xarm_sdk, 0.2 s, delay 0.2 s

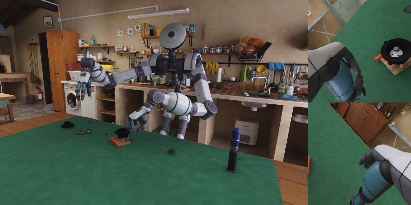R 828 -334 306, 0 -1 -100, 91 42 0, 116, tips 21 -10 153, 34 126 154, 9 127 154. L 798 74 118, -1 0 -100, -82 58 1, 3, tips 25 -41 133, 27 -73 135, 8 -56 78. Base. Camera 1669 665 531, -86 -46 -21, -48 88 2
right.set_servo_cartesian([827.6, -333.7, 306.5, -179.8, 0.4, 114.7])
right.set_gripper_position(829)
right.move_thumb(21.4, -9.9, 153.0)
right.move_index(34.0, 126.4, 154.3)
right.move_middle(9.1, 126.6, 154.4)
left.set_servo_cartesian([798.5, 74.0, 117.6, 179.6, -0.3, -125.3])
left.set_gripper_position(23)
left.move_thumb(24.6, -40.6, 133.1)
left.move_index(27.4, -72.8, 135.4)
left.move_middle(8.4, -55.7, 78.4)
base.move(0.0, 0.0, 0.0)

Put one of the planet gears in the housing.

right.set_servo_cartesian([827.6, -333.7, 306.6, -179.9, 0.4, 114.7])
right.set_gripper_position(830)
right.move_thumb(21.7, -10.6, 152.3)
right.move_index(33.8, 126.4, 154.3)
right.move_middle(9.1, 126.5, 154.4)
left.set_servo_cartesian([837.2, -7.5, 120.5, 180.1, 0.1, -131.4])
left.set_gripper_position(2)
left.move_thumb(25.4, -46.5, 130.7)
left.move_index(28.3, -67.0, 132.5)
left.move_middle(8.4, -54.9, 79.1)
base.move(-0.1, 0.0, 0.0)
